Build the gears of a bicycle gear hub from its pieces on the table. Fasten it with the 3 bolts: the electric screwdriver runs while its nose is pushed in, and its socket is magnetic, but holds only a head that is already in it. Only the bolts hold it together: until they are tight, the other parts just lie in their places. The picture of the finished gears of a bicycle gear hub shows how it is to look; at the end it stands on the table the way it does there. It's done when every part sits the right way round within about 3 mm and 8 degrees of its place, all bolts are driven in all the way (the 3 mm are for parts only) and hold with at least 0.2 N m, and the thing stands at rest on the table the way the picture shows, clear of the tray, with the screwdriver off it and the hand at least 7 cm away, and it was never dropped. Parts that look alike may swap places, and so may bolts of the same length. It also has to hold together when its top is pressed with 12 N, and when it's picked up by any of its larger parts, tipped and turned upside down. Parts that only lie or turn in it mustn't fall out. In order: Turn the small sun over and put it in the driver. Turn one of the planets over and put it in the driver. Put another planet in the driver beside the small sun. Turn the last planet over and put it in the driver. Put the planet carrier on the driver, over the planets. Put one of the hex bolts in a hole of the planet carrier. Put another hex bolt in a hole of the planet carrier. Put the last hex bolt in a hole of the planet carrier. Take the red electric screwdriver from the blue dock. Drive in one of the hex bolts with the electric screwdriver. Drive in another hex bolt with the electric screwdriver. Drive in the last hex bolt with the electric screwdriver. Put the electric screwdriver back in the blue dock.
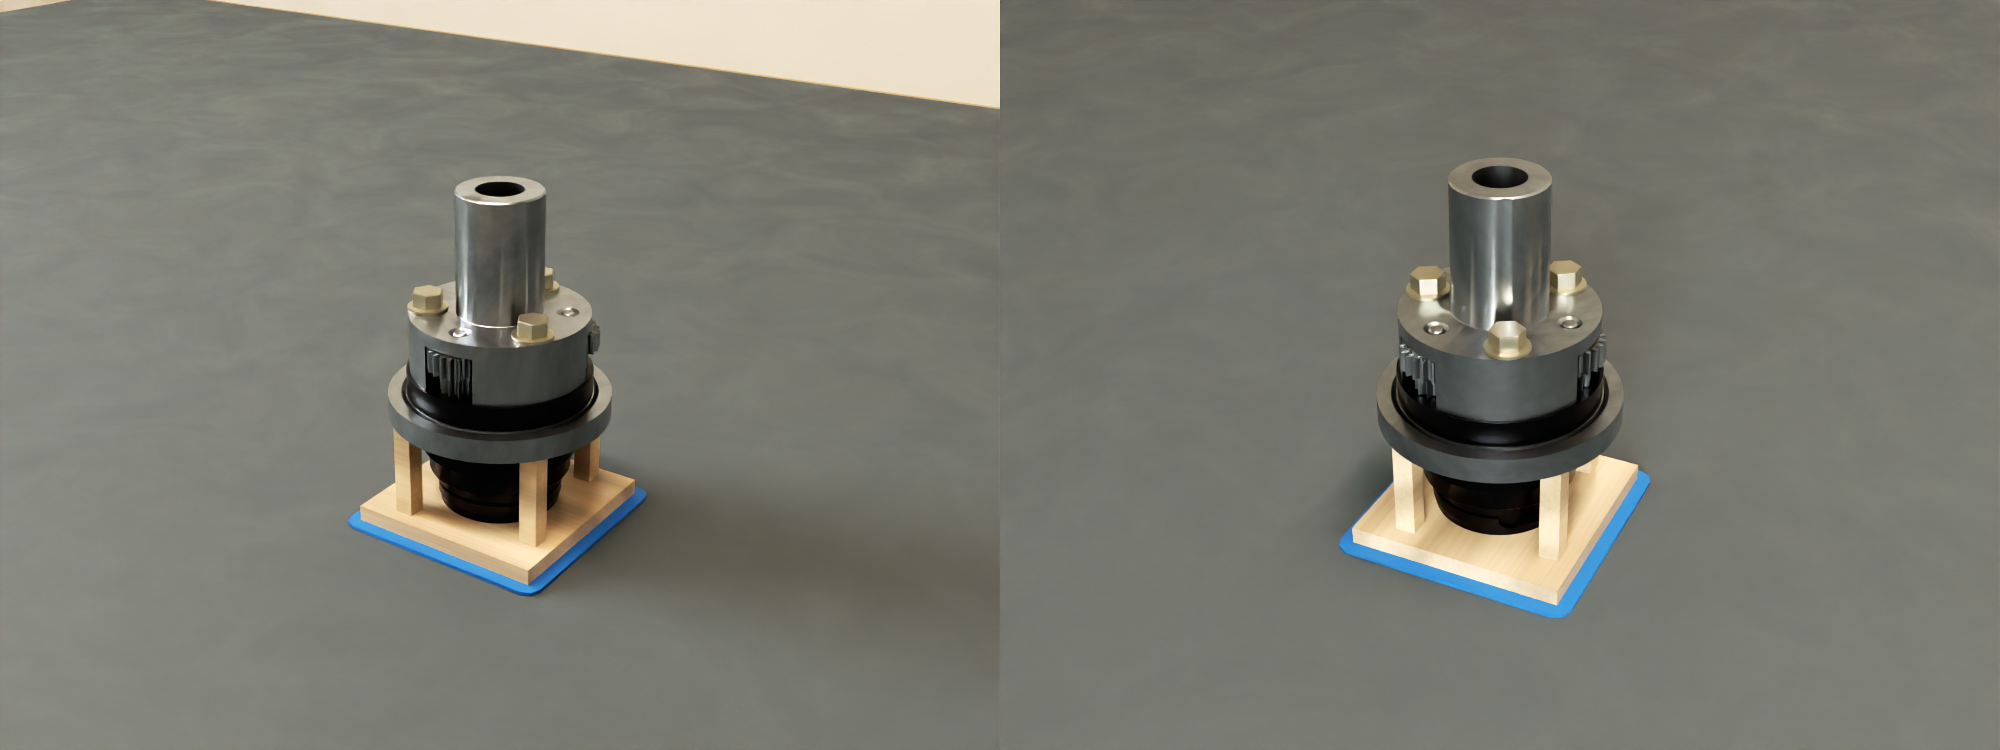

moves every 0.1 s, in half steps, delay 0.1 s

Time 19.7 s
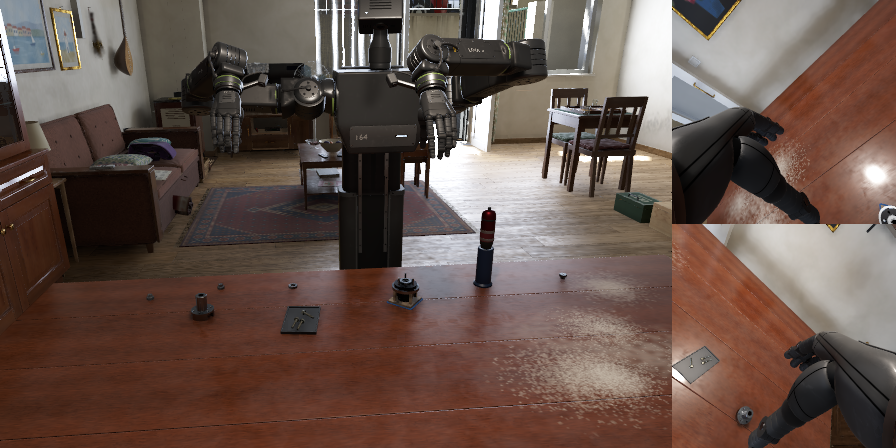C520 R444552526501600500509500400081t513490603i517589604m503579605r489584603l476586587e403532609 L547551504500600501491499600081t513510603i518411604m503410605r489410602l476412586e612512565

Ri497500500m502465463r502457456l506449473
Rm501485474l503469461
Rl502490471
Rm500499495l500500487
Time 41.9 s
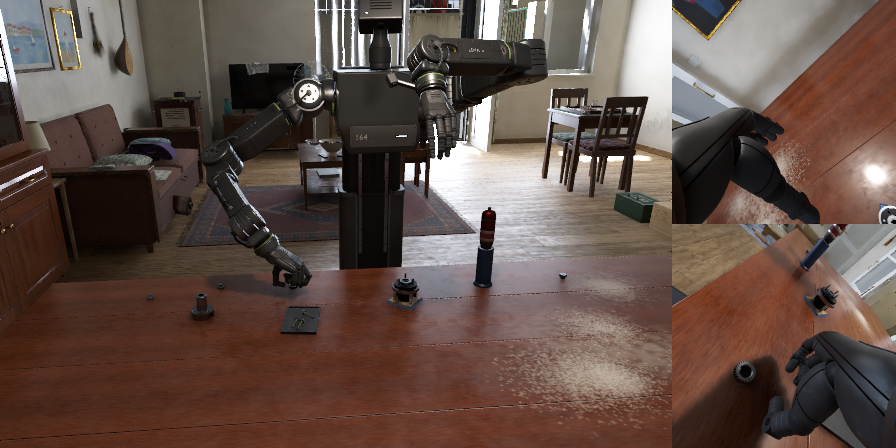C520 R470643532501600500600499492019t514517590i514562591m505537562r492534555l482533550e418575595 L547551504500600501491499600081t513510603i518411604m503410605r489410602l476412586e612512565

R499498533
R498500539
R497502541
R498506537
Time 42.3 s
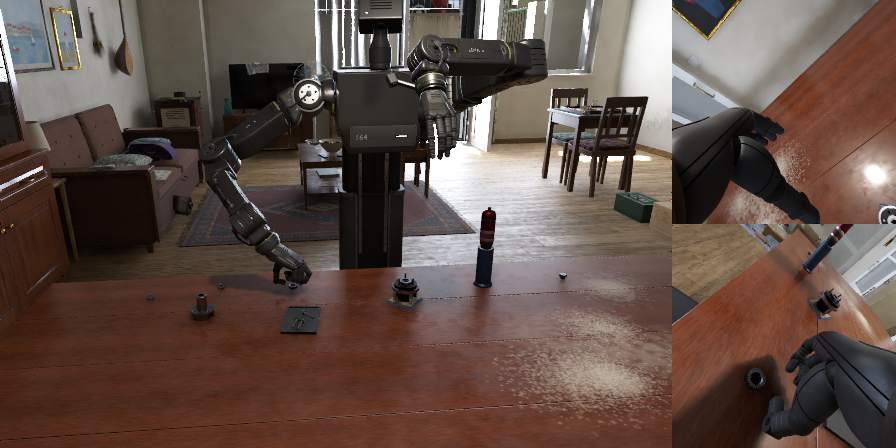C520 R470643536501600500600499492019t514517590i514562591m505537562r492534555l482533550e416574598 L547551504500600501491499600081t513510603i518411604m503410605r489410602l476412586e612512565

R499510531
R501512520
R504514511
R503512506
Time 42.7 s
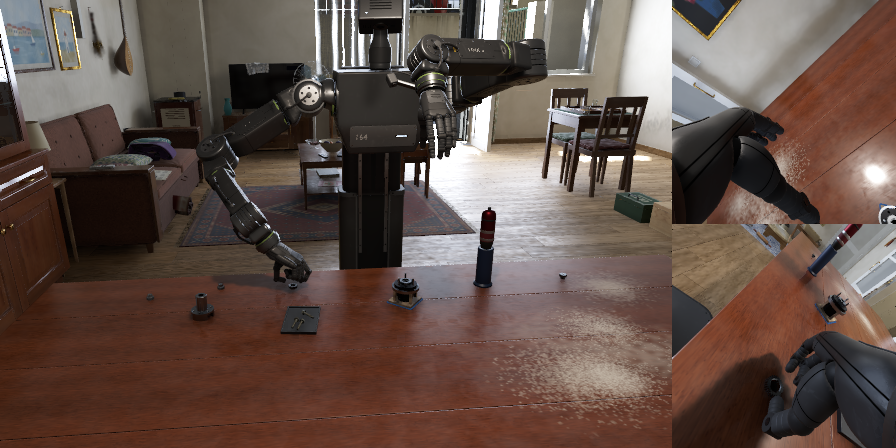C520 R470645541501600500600499492019t514517590i514562591m505537562r492534555l482533550e415573601 L547551504500600501491499600081t513510603i518411604m503410605r489410602l476412586e612512565

R503508504
hold
hold
hold
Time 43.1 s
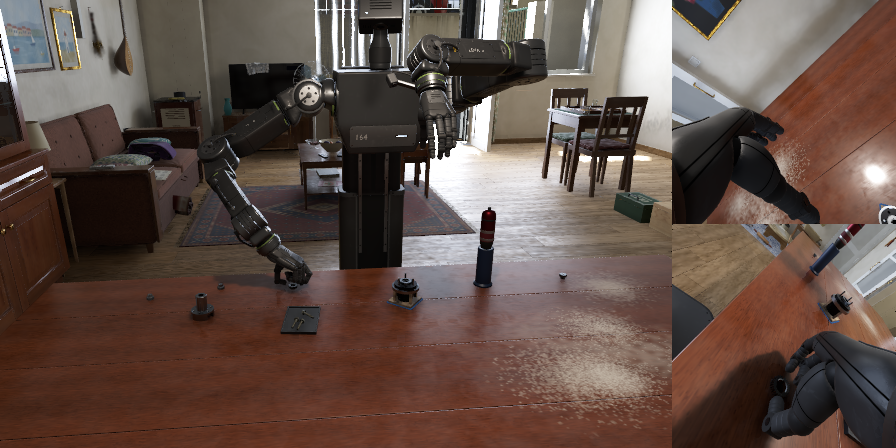C520 R470646542501600500600499492019t514517590i514562591m505537562r492534555l482533550e415573601 L547551504500600501491499600081t513510603i518411604m503410605r489410602l476412586e612512565

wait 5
R502504500
R502510500
R502510500
R500506502
hold
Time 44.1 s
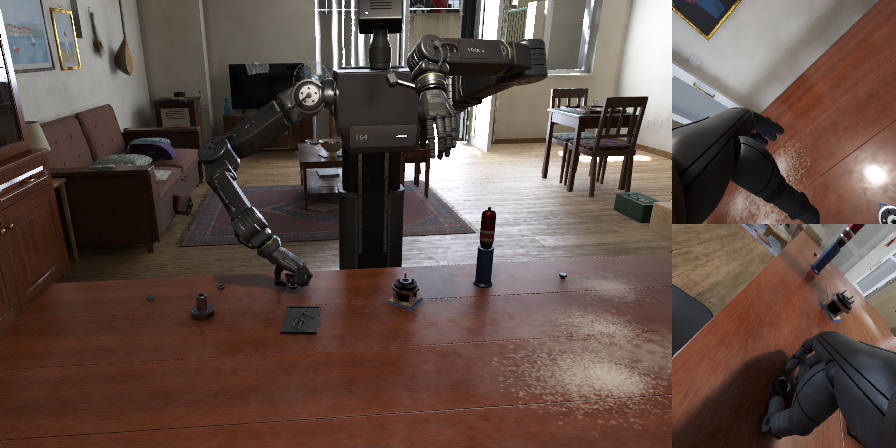C520 R470648541501600500600499492019t514517590i514562591m505537562r492534555l482533550e416574600 L547551504500600501491499600081t513510603i518411604m503410605r489410602l476412586e612512565

hold
hold
hold
hold
hold
Ri500500501
hold
hold
hold
R500502502
R501504504
hold
hold
R501504504
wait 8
Rt500499500
Rt501502500i500498501
Rt500502500i500499500
Rt500505499i500496499m500500499r500500499l500500499
Rt500508498i501493498m500500497r500500497l501500498
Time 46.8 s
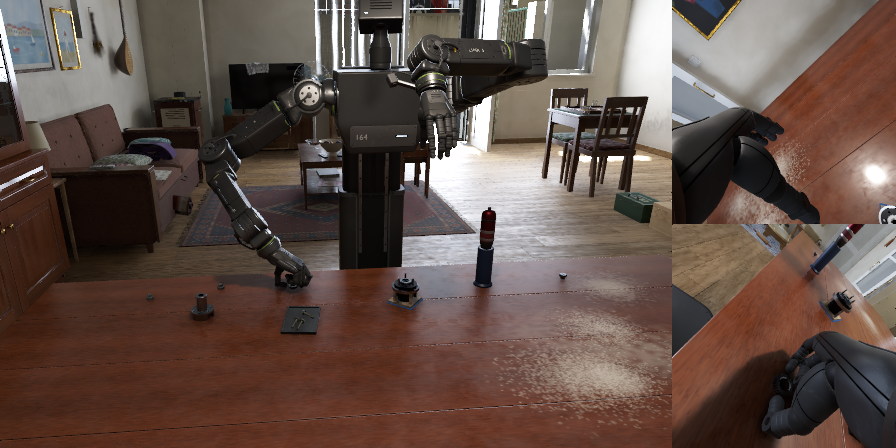C520 R470648541501600500600499492018t514518590i514561591m505537562r492534555l482533550e416574601 L547551504500600501491499600081t513510603i518411604m503410605r489410602l476412586e612512565

Rt501508498i501492498
Rt501506499i501494499m500500497l501500498
Rt501505499i501495499m500500497r500500498l501500498
Rt501506499r500500498
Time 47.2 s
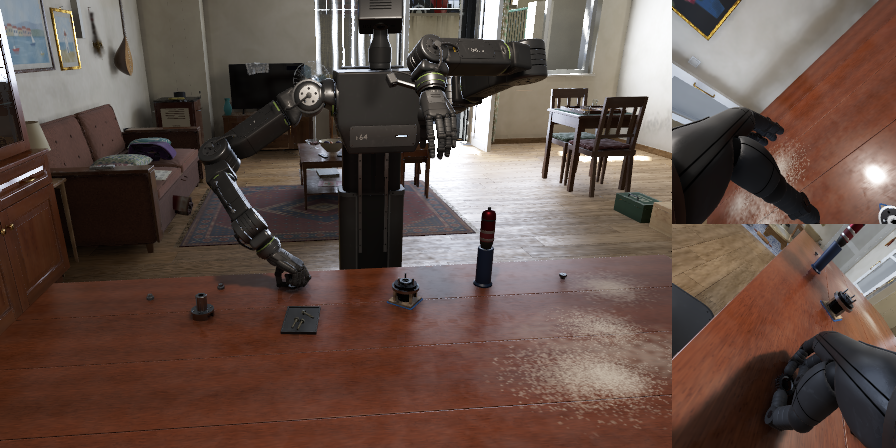C520 R470648542501600500600499492010t514524589i515556590m505537559r492534553l483533548e416575601 L547551504500600501491499600081t513510603i518411604m503410605r489410602l476412586e612512565

Rt501507499i501494499m500500497r500500498l500500498
Rt501507498i501493498r500500498l500500498
Rt501507498m500500498r500500498
Rt501508498i501492498m500500498r500500498l500501498
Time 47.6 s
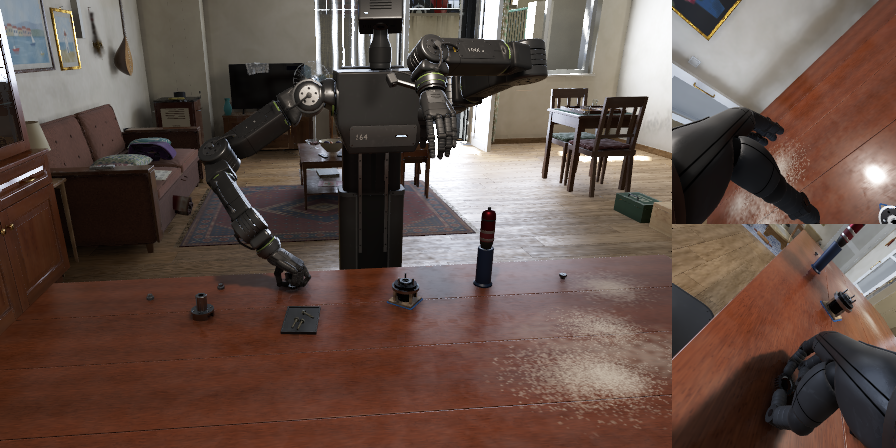C520 R470648542501600500600499492009t514524590i515555590m505537555r492534550l482533545e416574601 L547551504500600501491499600081t513510603i518411604m503410605r489410602l476412586e612512565

R502502502r500501498
Rm500501498
Rt501508497l500501499
Rr500501499
hold
R500502502
R500498502r499501499l500501500
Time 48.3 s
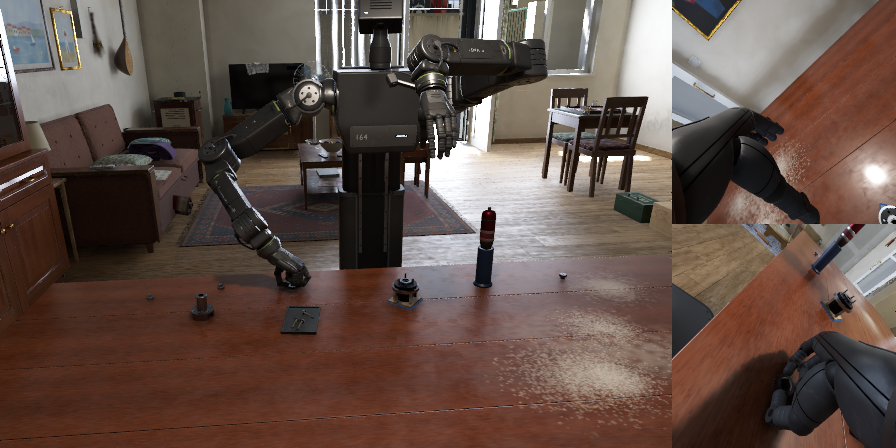C520 R470648542501600500600499492010t514524590i515555591m505538553r492535547l482535543e416574601 L547551504500600501491499600081t513510603i518411604m503410605r489410602l476412586e612512565

R498494502
R498490502
R498488502e495488495
R500486502
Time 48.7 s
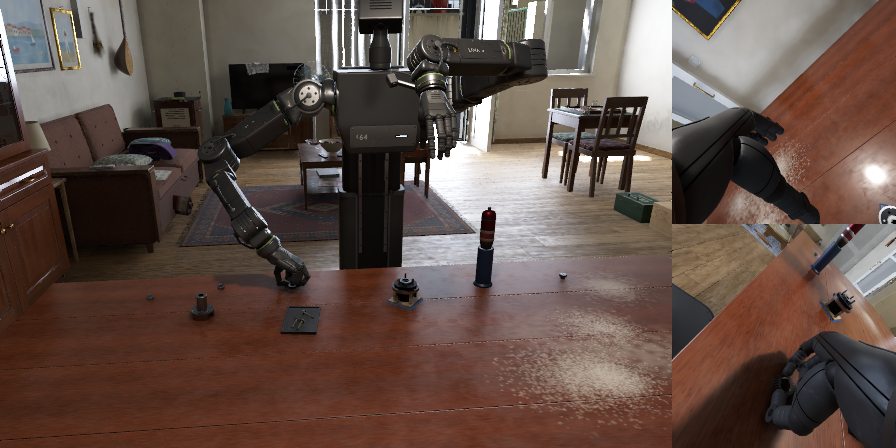C520 R470647542501600500600499492010t514524590i515555591m505538553r491536547l482535543e415574601 L547551504500600501491499600081t513510603i518411604m503410605r489410602l476412586e612512565

R502486502
R502490502
Ri501493496
hold
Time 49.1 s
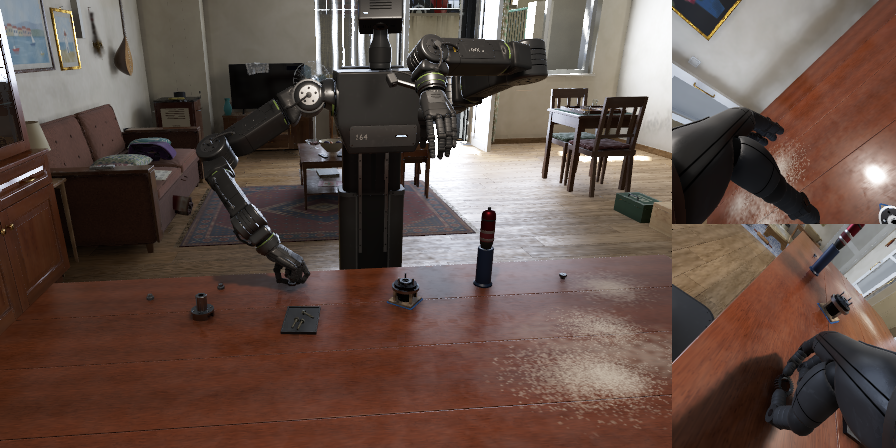C520 R470646542501600500600499492010t514524590i515555591m505538553r491536547l482535543e414572600 L547551504500600501491499600081t513510603i518411604m503410605r489410602l476412586e612512565

hold
hold
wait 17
Rt500508497
hold
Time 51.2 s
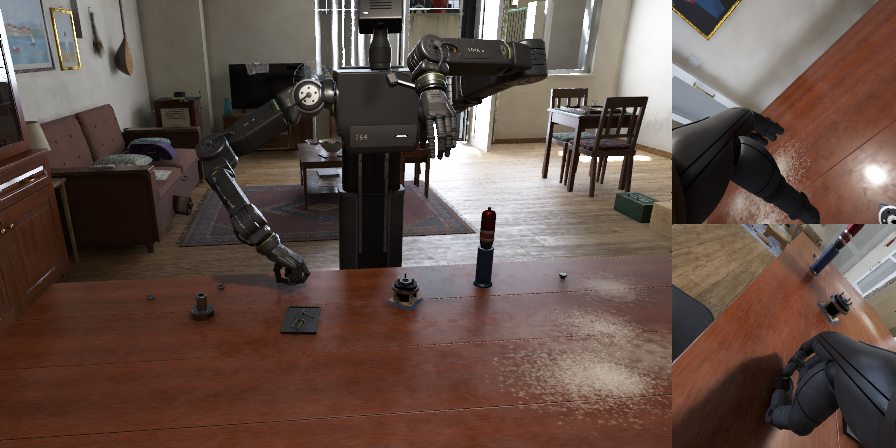C520 R470646542501600500600499492010t514524590i515555591m505538553r491536547l482535543e414572600 L547551504500600501491499600081t513510603i518411604m503410605r489410602l476412586e612512565

hold
hold
hold
Lt500498501i500502501m500502500r500502500l500501501
R502494502t501508497 L505506505500502500500t500493501i500507501m500508500r500508500l500505503
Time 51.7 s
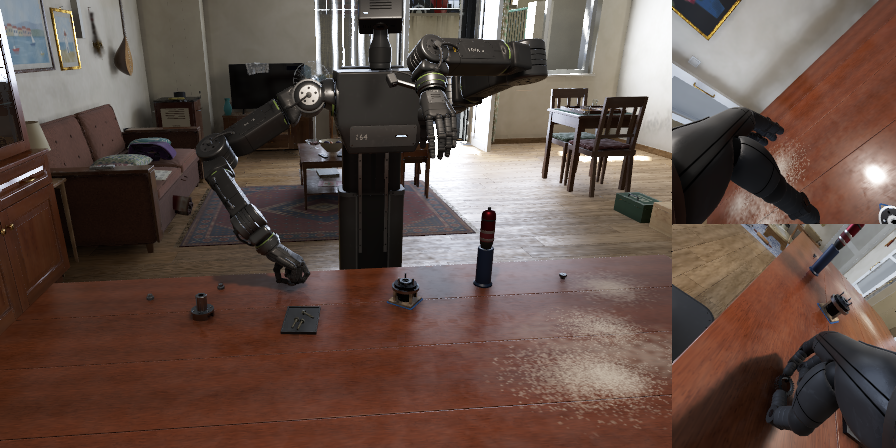C520 R470646542501600500600499492010t513524590i515555591m505538553r491536547l482535543e414572600 L547551504500600501491499600081t513510603i518411604m503411605r489410602l476412586e612512565

R502490502 L507514507500506500500t500489501i500512501m500512500r500512500l500509504e509498505
R506482501 L512528512500512500500t500487500i500512500m500512500r500512500l501509504e518498509
R512476498 L517540515500516500500t500488500i500511500m500512500r500512500l501508503
R523470494 L520558523500524500500i500505500m500507500r500507500l500507502
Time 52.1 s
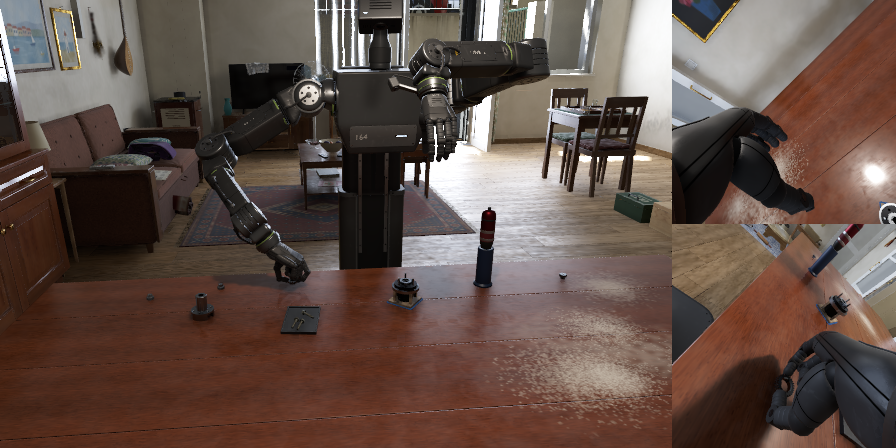C520 R470644542501600500600499492010t513524590i515555591m505538553r491536547l482535543e414571600 L548554505500600501495499600061t513497604i518425605m503424605r490423602l477422590e614511565

R535466490 L525572526500530500500t500489500i500506500m500504500r500507500l500508501
R546462486 L529586530500536502500t501476496i500513499m500507499
R556460484 L534598533500540502500t503463490i500521497m500511498
R566464483 L537606536500542502500t500505500i500499500m500502500
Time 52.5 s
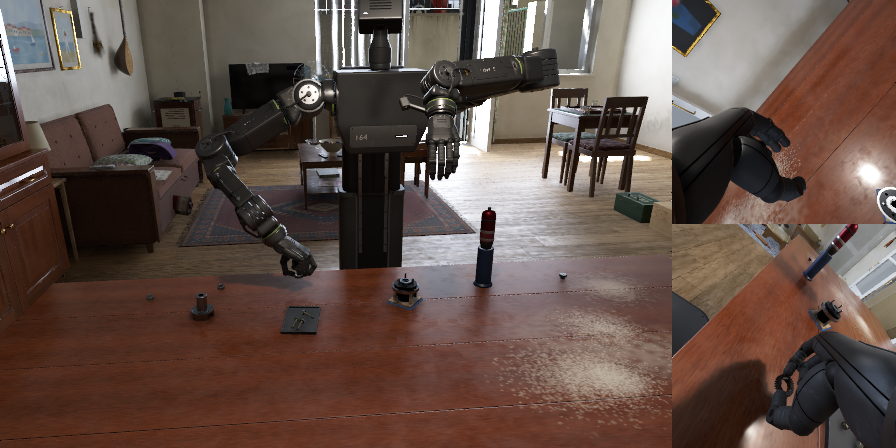C520 R475639540501600500600499492010t513524590i515555591m505538553r491536547l482535543e415571599 L552566509500600501512499599031t513478603i518437605m503432605r490432602l477430592e621517567

R574470483 L537610538500544500500t499518503
R580474482 L539610536500544500500
R582476482 L538612532500544500500e548558530
R582476482 L542612531500544502500
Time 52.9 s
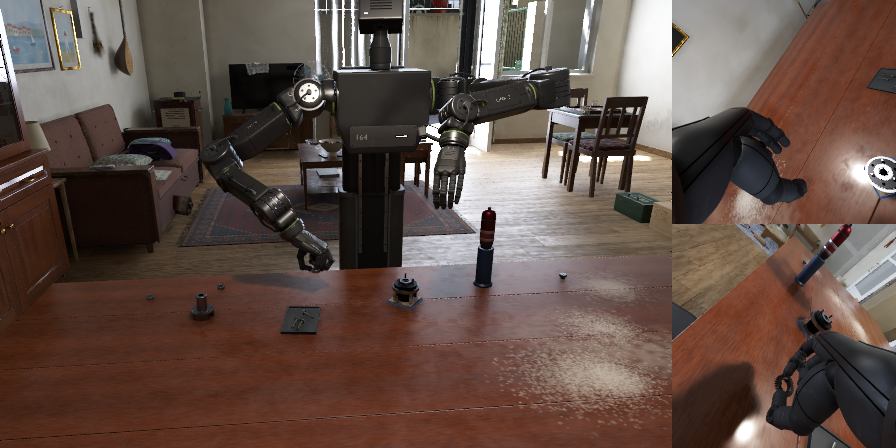C520 R487634537500600500600500492010t513524590i515555591m505538553r491536547l482535543e419575594 L558584514500600500535499594042t513487604i518433605m503433605r490432602l477431592e631527572

R580474480 L544610531500544502500
R580472480 L542604531500542502500
R581472478 L538596530500538500500
R580474478 L531582527500532500500
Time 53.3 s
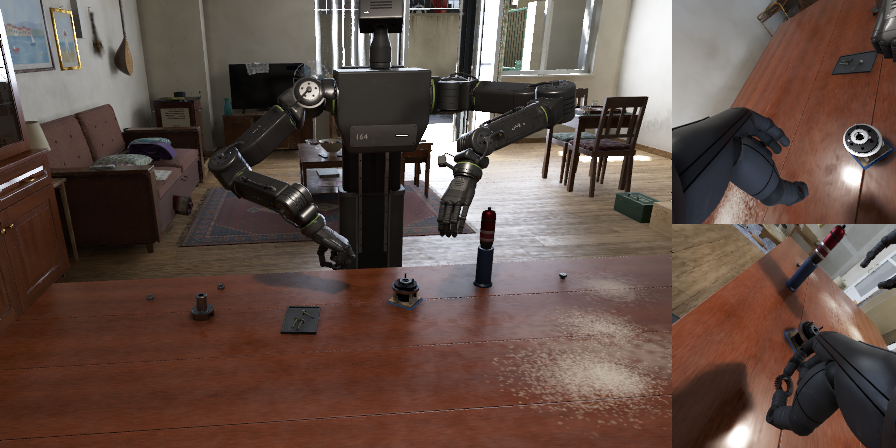C520 R500630533500600500600500492010t513524590i515555591m505538553r491536547l482535543e426579587 L564601519500600501557500582044t513489604i518432605m503433605r490432602l477431592e638536577

R577478477 L524568524500526500500e510520512
R580478478 L517552519500520500500
R582476480 L511536514500514500500
R584474482 L506520509
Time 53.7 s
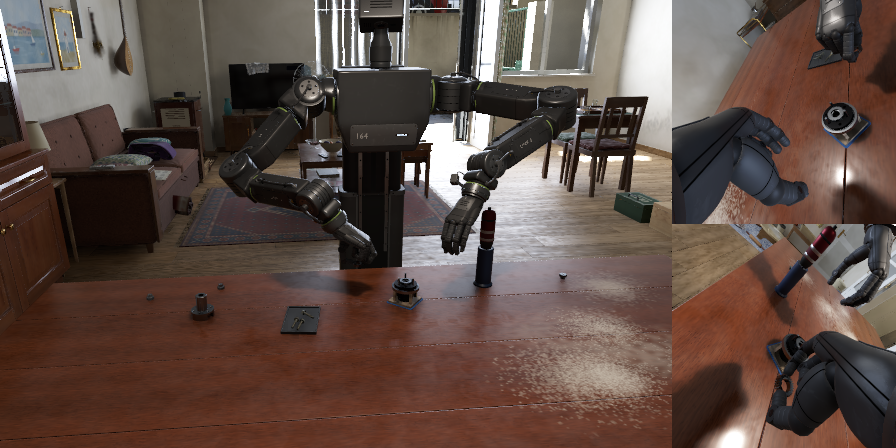C520 R513627529500600500600500492010t513524590i515555591m505538553r491536547l482535543e434582580 L568612522500600501568500573044t513489604i518432605m503433605r490432602l477431592e640540580

R582474482 L503510506500504500500
R580478480
R578484479500500500500
R572494482
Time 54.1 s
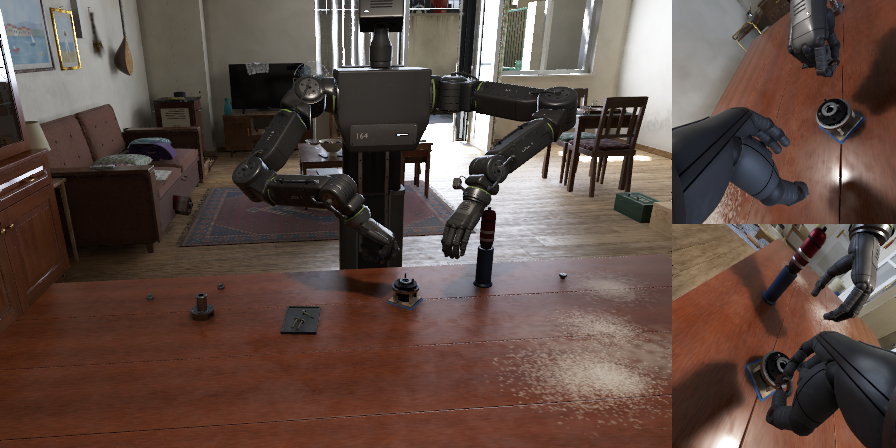C520 R526623526500600500600500492010t513524590i515555591m505538553r491536547l482535543e445583573 L569614523500600501570500571044t513489604i518432605m503433605r490432602l477431592e640541580

R564504483 L498498502
R555516487
R545524490
R532528497
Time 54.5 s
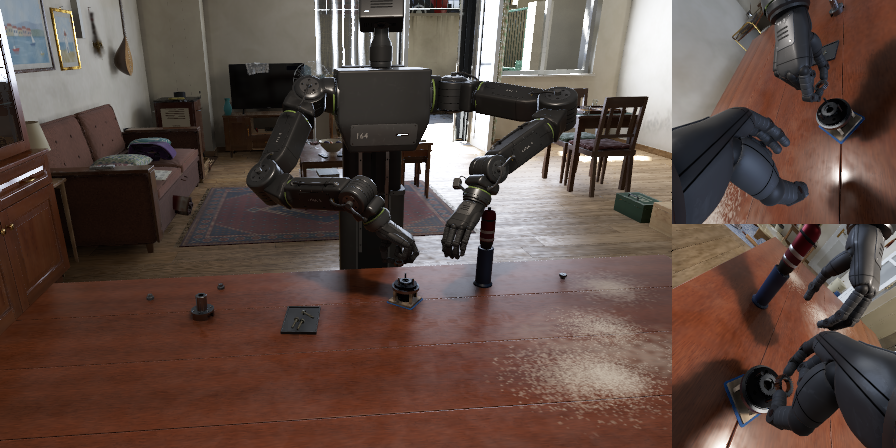C520 R537624523500600501600500492010t513524590i515555591m505538553r491536547l482535543e455584568 L569614523500600501570500571044t513489604i518432605m503433605r490432602l477431592e640541580

R518526499
R508522501
R502518500
hold
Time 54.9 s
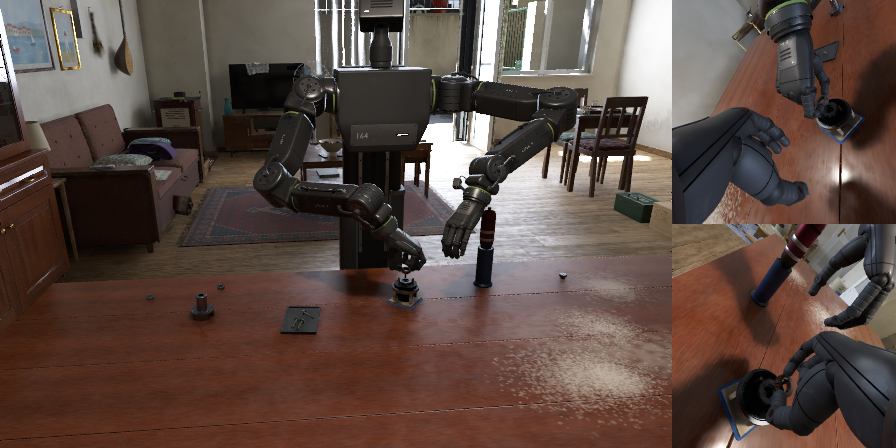C520 R540629522500600501600500492010t513524590i515555591m505538553r491536547l482535543e459586568 L569614523500600501570500571044t513489604i518432605m503433605r490432602l477431592e640541580

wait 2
R498500502
hold
Ri501493497
hold
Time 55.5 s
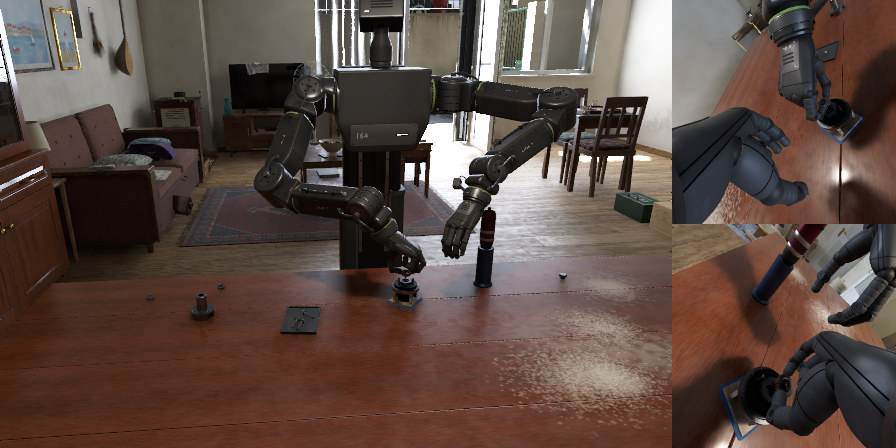C520 R540630522500600501600500492010t513524590i515555591m505538553r491536547l482535543e459586568 L569614523500600501570500571044t513489604i518432605m503433605r490432602l477431592e640541580

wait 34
Rt502508497
hold
hold
hold
hold
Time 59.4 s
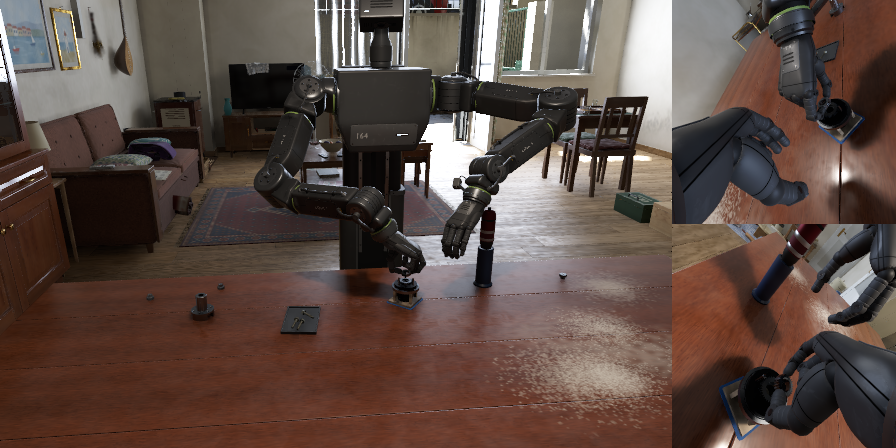C520 R540630522500600501600500492010t514524590i515555591m505538553r491536547l482535543e459586568 L569614523500600501570500571044t513489604i518432605m503433605r490432602l477431592e640541580

hold
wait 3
Rt500508496
hold
hold
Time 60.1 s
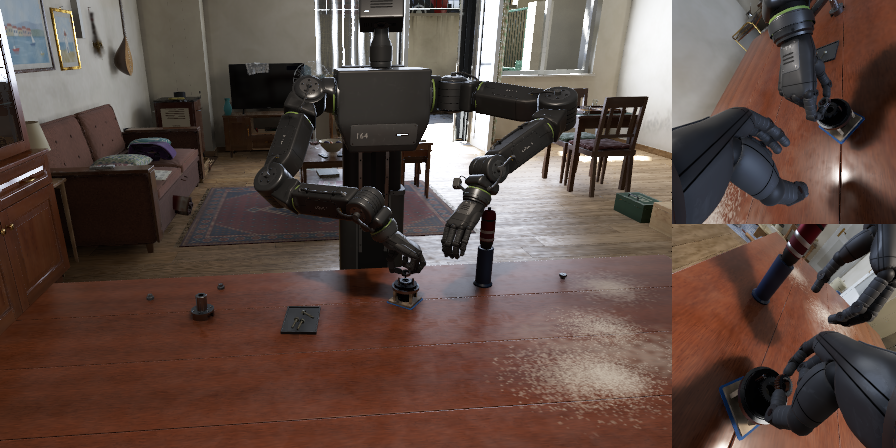C520 R540630522500600501600500492010t514524590i515555591m505538553r491536547l482535543e459586568 L569614523500600501570500571044t513489604i518432605m503433605r490432602l477431592e640541580

hold
hold
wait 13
Rt500508497
hold
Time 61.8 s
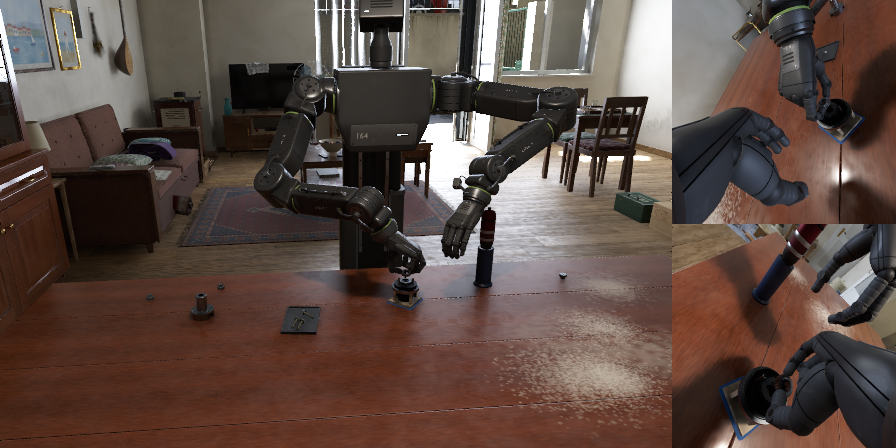C520 R540630522500600501600500492010t514524590i515555591m505538553r491536547l482535543e459586568 L569614523500600501570500571044t513489604i518432605m503433605r490432602l477431592e640541580

hold
Rt501508497
hold
hold
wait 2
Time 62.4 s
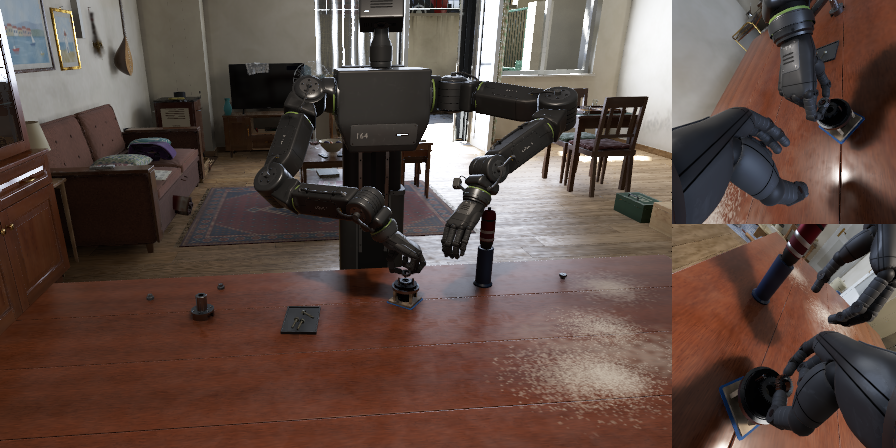C520 R540630522500600501600500492010t513524590i515555591m505538553r491536547l482535543e459586568 L569614523500600501570500571044t513489604i518432605m503433605r490432602l477431592e640541580

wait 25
R500498502498498500500
R500500502496498501500t502508497
R501500504494498499500
R501502504490498500500
R499504506486496498500
